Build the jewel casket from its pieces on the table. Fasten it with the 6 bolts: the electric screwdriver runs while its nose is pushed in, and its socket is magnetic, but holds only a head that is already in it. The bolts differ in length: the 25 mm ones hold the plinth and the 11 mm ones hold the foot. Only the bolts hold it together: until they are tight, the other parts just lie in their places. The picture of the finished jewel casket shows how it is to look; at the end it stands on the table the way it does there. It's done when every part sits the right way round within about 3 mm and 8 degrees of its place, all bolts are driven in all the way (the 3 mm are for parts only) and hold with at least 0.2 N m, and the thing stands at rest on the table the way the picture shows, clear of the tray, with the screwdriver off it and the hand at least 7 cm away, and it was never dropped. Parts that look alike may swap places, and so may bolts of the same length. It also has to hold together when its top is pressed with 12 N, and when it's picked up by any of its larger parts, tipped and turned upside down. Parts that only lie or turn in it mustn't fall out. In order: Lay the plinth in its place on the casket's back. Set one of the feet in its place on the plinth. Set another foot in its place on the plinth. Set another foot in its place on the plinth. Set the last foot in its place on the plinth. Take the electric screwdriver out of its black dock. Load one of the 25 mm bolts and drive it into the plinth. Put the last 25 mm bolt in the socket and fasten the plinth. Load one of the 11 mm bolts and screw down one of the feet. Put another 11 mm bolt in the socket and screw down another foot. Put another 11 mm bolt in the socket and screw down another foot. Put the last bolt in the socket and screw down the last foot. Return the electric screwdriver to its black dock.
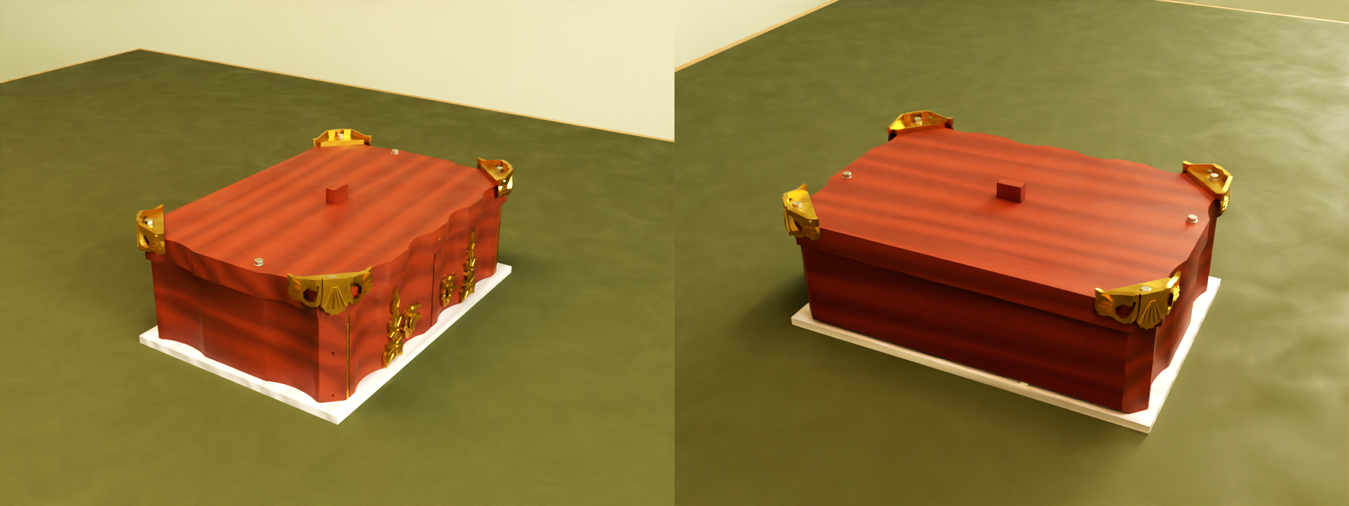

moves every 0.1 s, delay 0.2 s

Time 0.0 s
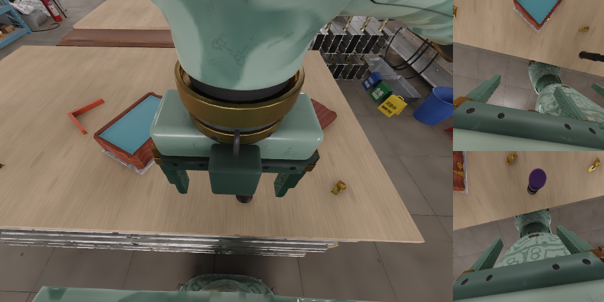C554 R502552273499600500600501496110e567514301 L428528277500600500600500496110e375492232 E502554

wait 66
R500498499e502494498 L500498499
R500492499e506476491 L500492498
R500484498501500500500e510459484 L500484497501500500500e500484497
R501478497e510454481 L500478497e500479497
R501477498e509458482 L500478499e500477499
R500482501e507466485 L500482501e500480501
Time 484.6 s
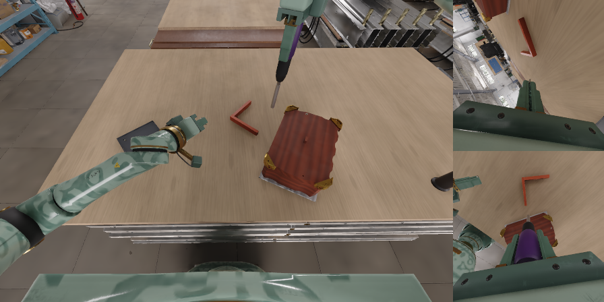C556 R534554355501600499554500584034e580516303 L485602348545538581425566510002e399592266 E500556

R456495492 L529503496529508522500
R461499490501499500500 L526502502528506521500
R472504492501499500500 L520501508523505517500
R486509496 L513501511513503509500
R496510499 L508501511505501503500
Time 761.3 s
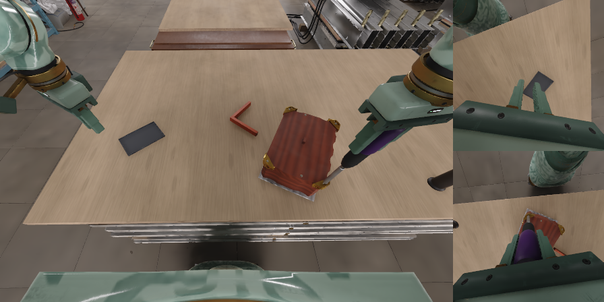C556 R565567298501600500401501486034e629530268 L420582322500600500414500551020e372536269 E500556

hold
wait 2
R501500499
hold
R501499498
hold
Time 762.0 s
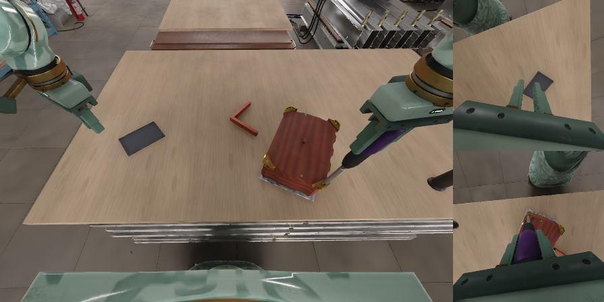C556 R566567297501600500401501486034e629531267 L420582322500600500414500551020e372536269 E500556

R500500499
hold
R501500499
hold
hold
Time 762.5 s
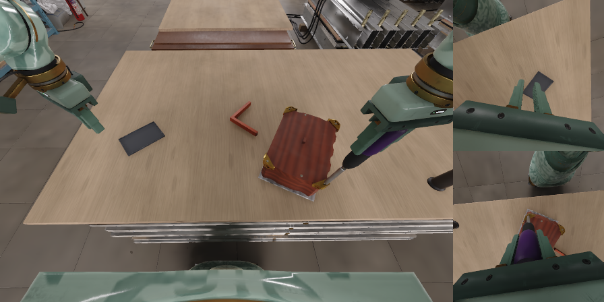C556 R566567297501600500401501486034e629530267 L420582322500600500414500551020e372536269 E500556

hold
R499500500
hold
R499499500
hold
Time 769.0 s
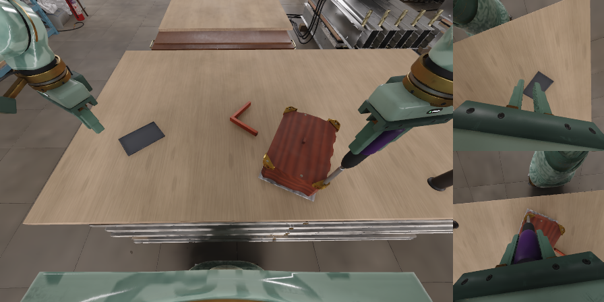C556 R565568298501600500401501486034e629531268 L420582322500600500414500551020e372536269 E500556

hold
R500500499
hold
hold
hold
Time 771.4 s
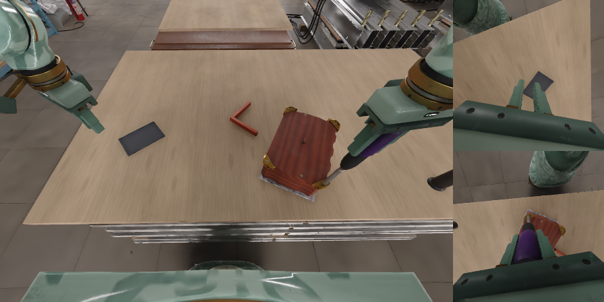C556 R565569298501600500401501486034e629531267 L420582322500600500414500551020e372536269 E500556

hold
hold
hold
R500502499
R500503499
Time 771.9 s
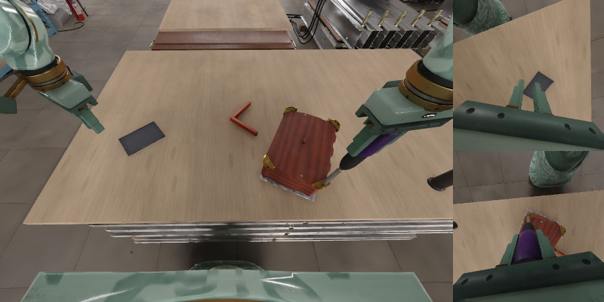C556 R565570298501600500401501486034e629532268 L420582322500600500414500551020e372536269 E500556

hold
hold
hold
hold
R500503499
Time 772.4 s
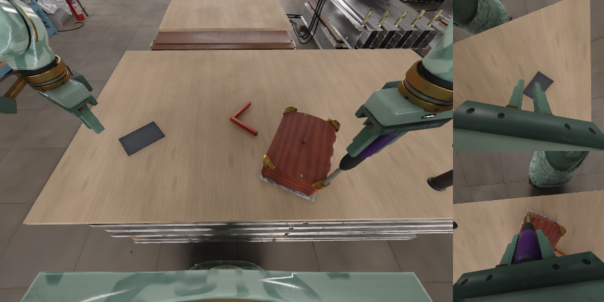C556 R565570298501600500401501486034e629532267 L420582322500600500414500551020e372536269 E500556

hold
hold
hold
R500503500
hold
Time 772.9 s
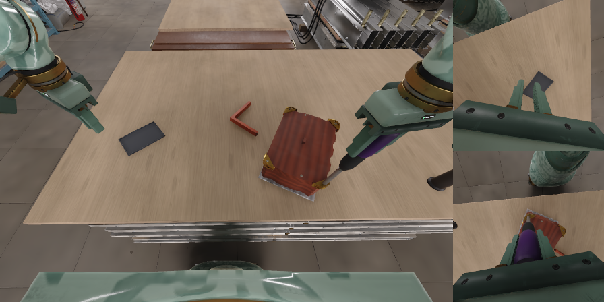C556 R565570298501600500401501486034e629532267 L420582322500600500414500551020e372536269 E500556

hold
hold
hold
R500503499
hold
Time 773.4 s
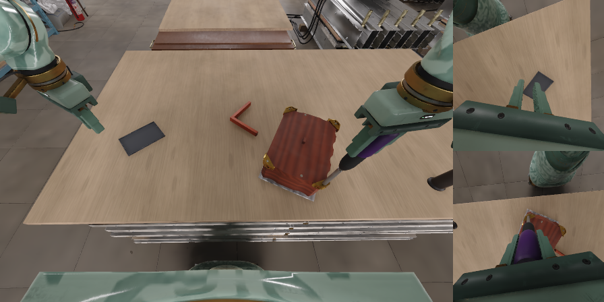C556 R565570298501600500401501486034e629532268 L420582322500600500414500551020e372536269 E500556

hold
hold
hold
R500503500
hold
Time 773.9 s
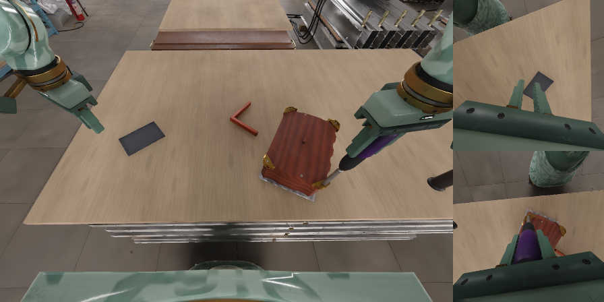C556 R565570298501600500401501486034e629532267 L420582322500600500414500551020e372536269 E500556

hold
hold
R500503499
hold
hold
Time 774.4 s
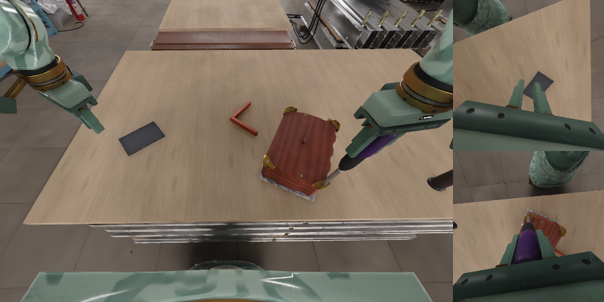C556 R565570298501600500401501486034e629532268 L420582322500600500414500551020e372536269 E500556

hold
hold
hold
R500503500
hold
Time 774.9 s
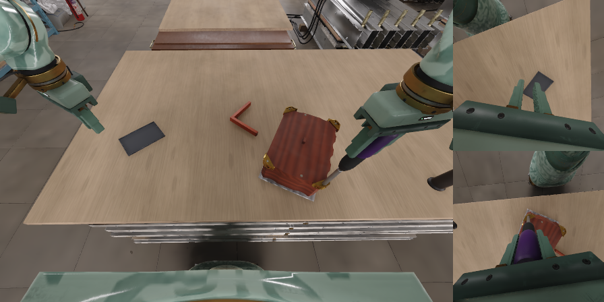C556 R565571298501600500401501486034e629532268 L420582322500600500414500551020e372536269 E500556

hold
R500503499
hold
hold
hold
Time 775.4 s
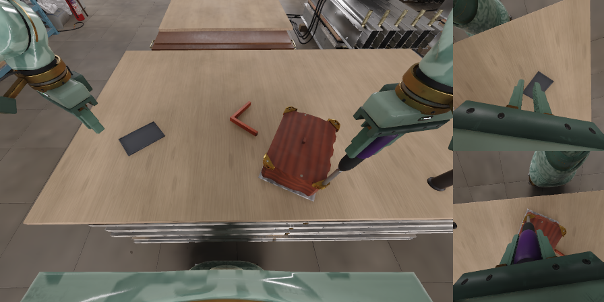C556 R565571298501600500401501486034e629532268 L420582322500600500414500551020e372536269 E500556

hold
R500503500
hold
hold
R500503499
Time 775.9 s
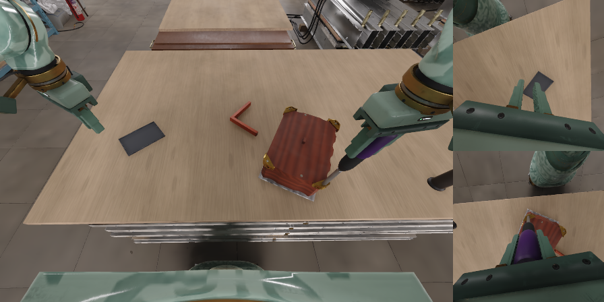C556 R565571298501600500401501485034e629532268 L420582322500600500414500551020e372536269 E500556

hold
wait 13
R500502499
R500501499
R500500499
R500499499
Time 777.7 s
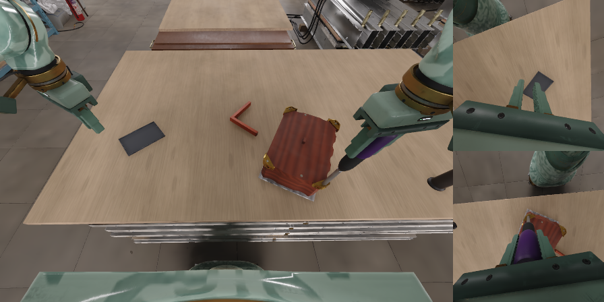C556 R565571298501600500401501486034e629532267 L420582322500600500414500551020e372536269 E500556

R500498499
R500497499
R500496499
R499495499
R499493499
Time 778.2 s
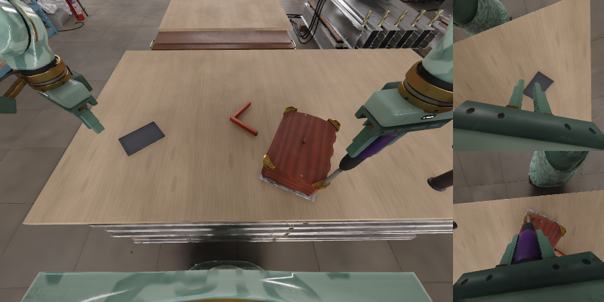C556 R565570297501600500401501486034e629532267 L420582322500600500414500551020e372536269 E500556

R500493500
R500491501
R500488500
R500486500
R500486500
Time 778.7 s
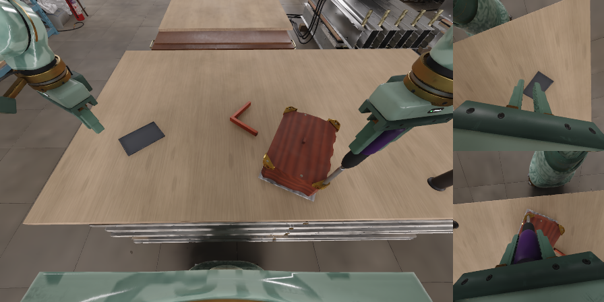C556 R565566298501600500401501486034e628529268 L420582322500600500414500551020e372536269 E500556

R500488500
R500491499
R500494499
hold
R500498500
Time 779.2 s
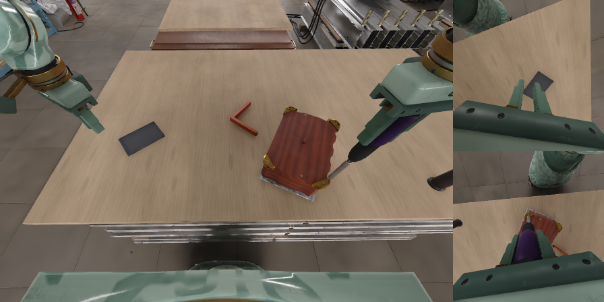C556 R565560298501600500401501486034e628526268 L420582322500600500414500551020e372536269 E500556

hold
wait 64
B501495496
B503484488
B504472478
B506460469
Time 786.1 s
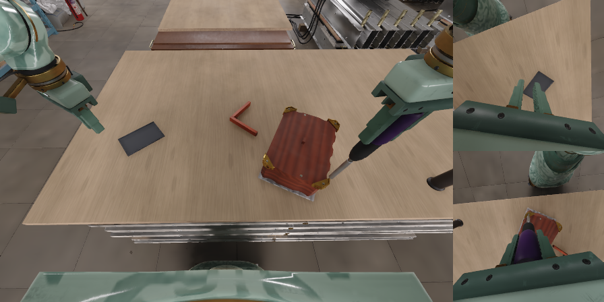C556 R565560298501600500401501486034e629526268 L421582322501600500414501551020e372536269 E500556

B507450461
B508444457
B508442455
B508443456
B507447459
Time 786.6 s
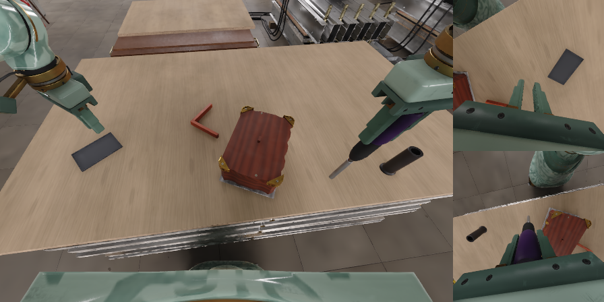C556 R565560298501600500401501486034e628526268 L420582322501600500414501551020e372536269 E500556

B506455465
B505467474
B504479484
hold
hold
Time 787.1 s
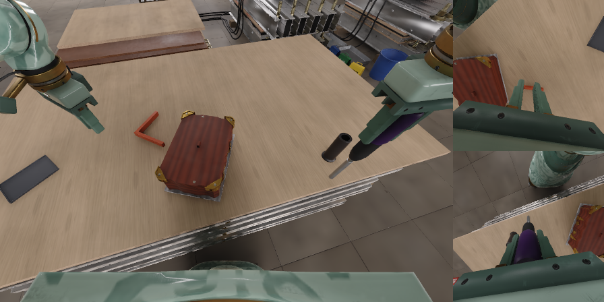C556 R565560298501600500401500486034e628526268 L420582322500600500414500551020e372536270 E500556

hold
hold
hold
hold
hold
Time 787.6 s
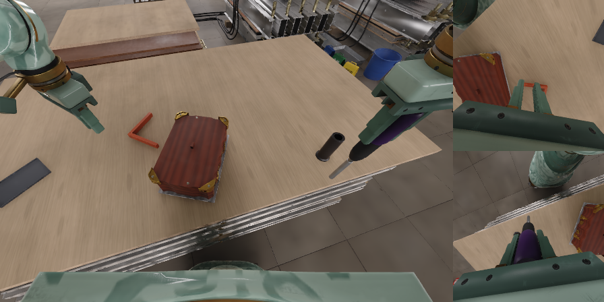C556 R565560298501600500401501486034e628526268 L420582322500600500414500551020e371536269 E500556

hold
hold
hold
hold
hold
hold
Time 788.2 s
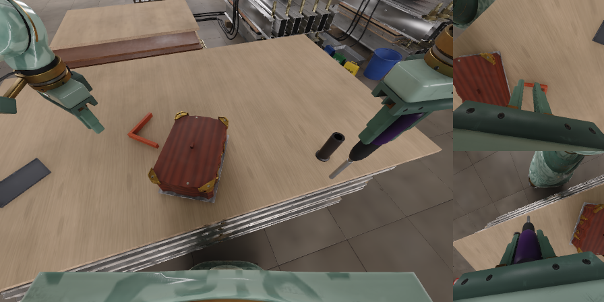C556 R565560298501600500401501486034e628526268 L420582322500600500414500551020e372536269 E500556

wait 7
R504498506
R509496516
R515495524
R520495529
R523494532e499498501
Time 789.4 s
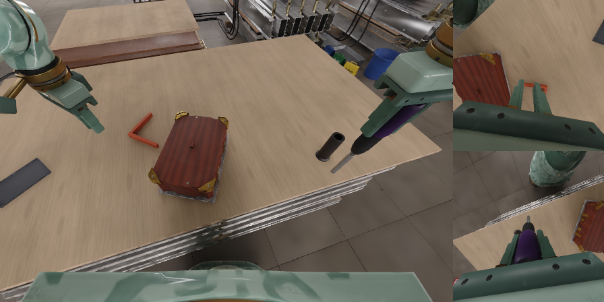C556 R569559304501600499401501486034e628527269 L420582322500600500414500551020e372536269 E500556

R525493535
R525492536
R523492536e494493508
R520493533
R517495527501500500500
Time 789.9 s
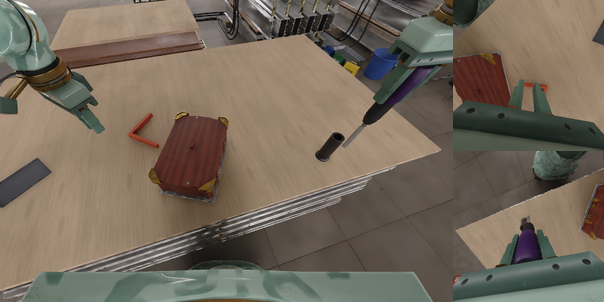C556 R582557324501600499401500486034e626526271 L420583322500600500414500551020e372536269 E500556

R512499520
R507502513
R503503506
R501503501
R500503499
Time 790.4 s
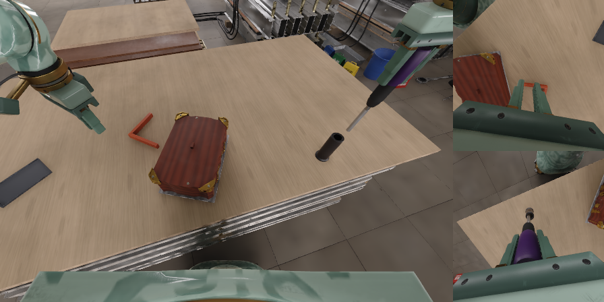C556 R588557334501600499401501486034e623527275 L420583322500600500414500551020e372537269 E500556

R500502499
hold
R500499499
hold
hold
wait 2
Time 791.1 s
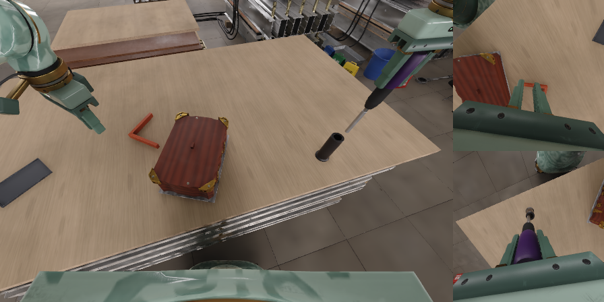C556 R588559334501600499401501486034e624528275 L420583322500600500414500551020e372537269 E500556

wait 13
R498506501
R495517504
R495526504
R498531502
R500532500500500500500
R500531499
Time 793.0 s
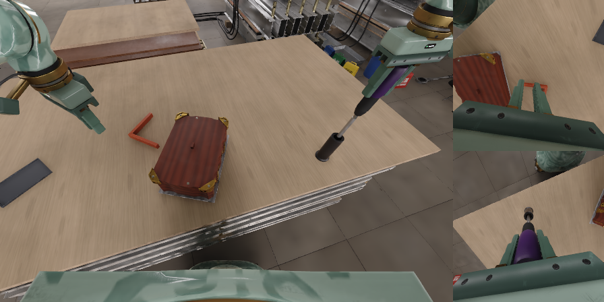C556 R587570336501600499401501486034e623534276 L420583322500600500414501551020e372537269 E500556

R499528499
R499525499
R500521499
R500517500
R499510500
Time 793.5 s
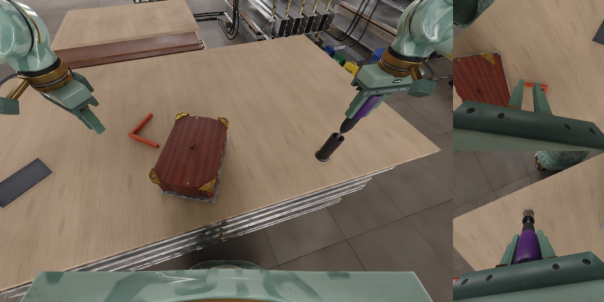C556 R587586336501600499401501486034e624543275 L420583322500600500414500551020e372537269 E500556

hold
hold
R500498499
hold
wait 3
R500499499
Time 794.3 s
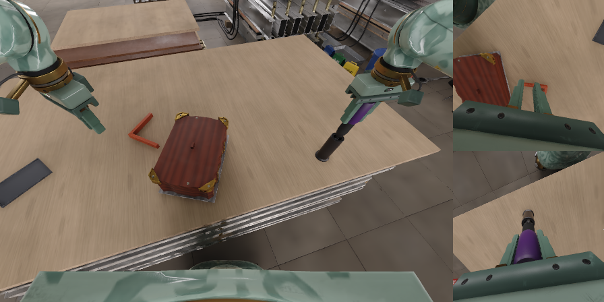C556 R586589336501600499401501486034e624544275 L420583322500600500414500551020e372537269 E500556

R500501499
R500503499
R500503499
R500503499
R500502499
R500501499
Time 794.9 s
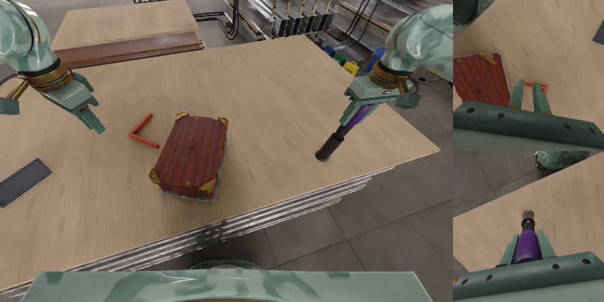C556 R587591336501600499401501486034e624545274 L420583322500600500414500551020e372537269 E500556

R499501499
R499501499
R500502500
R500502500
hold
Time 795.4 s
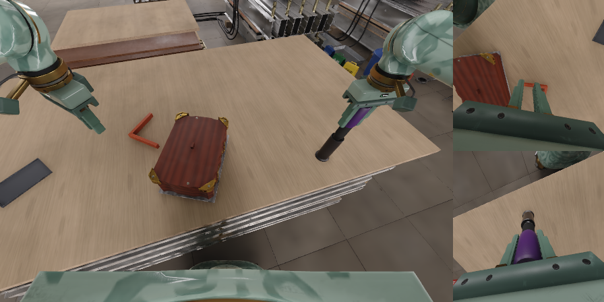C556 R586592336501600499401501486034e624546274 L420583322500600500414500551020e372537269 E500556

R499500500
R500501500
R500499500500500500500
hold
hold
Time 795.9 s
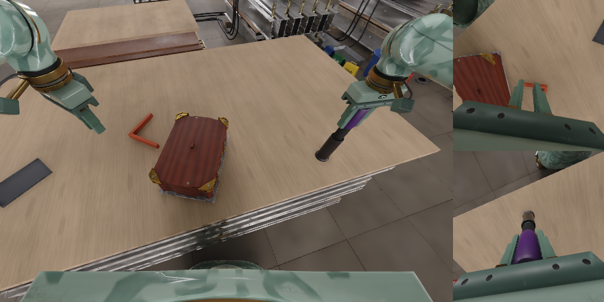C556 R587593336501600499401501486034e624546275 L420583322500600500414500551020e372537270 E500556

hold
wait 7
R499499499501500501524
hold
hold
hold
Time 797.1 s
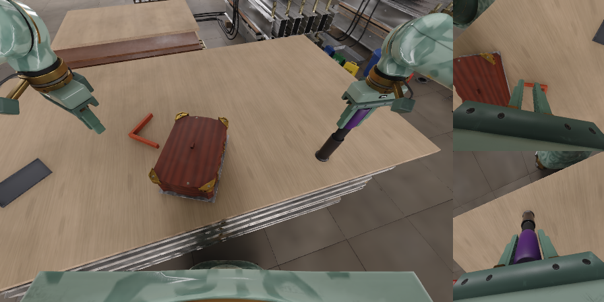C556 R586593336501600499401500486058e624546274 L420583322500600500414500551020e372537269 E500556

hold
R500498500
R500496500
R500492500
R500486499
R501478499
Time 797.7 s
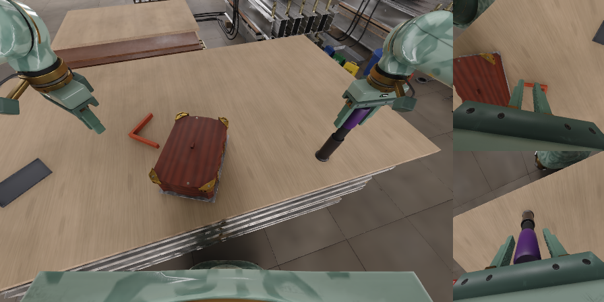C556 R586591336501600499401500486058e624545274 L420583322500600500414500551020e372537269 E500556

R501473499
R500469500
R500468500
R500471500
R500475500
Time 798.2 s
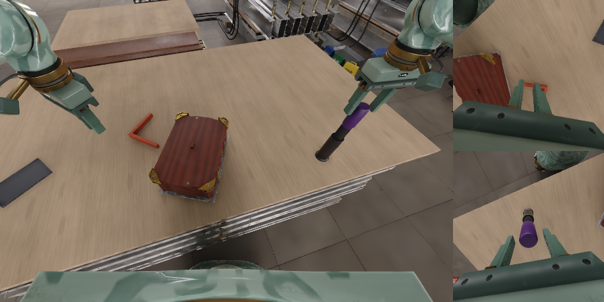C556 R587576336500600499401500486058e624538276 L420583322500600500414500551020e372537269 E500556

R500481499
R500486499
R500492499
R500496499
R500498500
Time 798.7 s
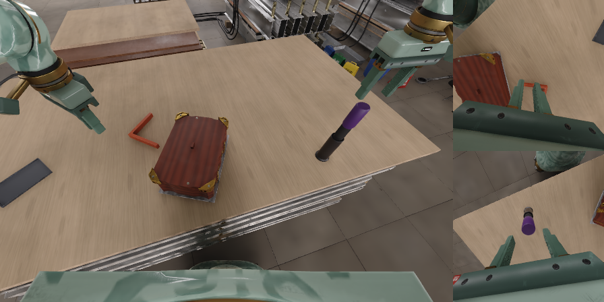C556 R587567336500600499401500486058e623533277 L420583322500600500414500551020e372537269 E500556

hold
hold
hold
hold
hold
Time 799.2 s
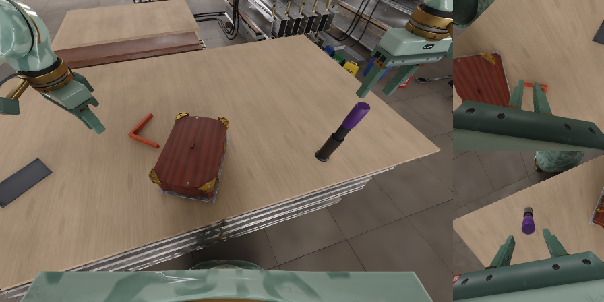C556 R587566336500600499401500486058e623533277 L420583322500600500414500551020e372537269 E500556

hold
hold
hold
hold
hold
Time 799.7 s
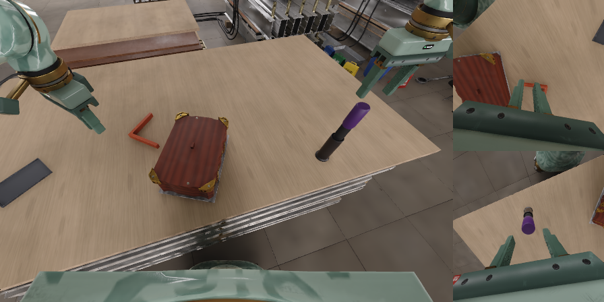C556 R587566336500600499401500486058e623533277 L420583322500600500414500551020e372537269 E500556

done
